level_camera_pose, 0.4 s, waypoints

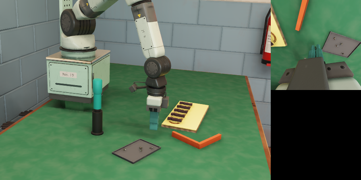R 87 496 1125, 0 100 0, -21 0 -98, 6. Camera 552, 1 31 95, 100 -4 0
R522624531500600500479500402006

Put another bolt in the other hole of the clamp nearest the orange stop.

R519624528500600500437500423007
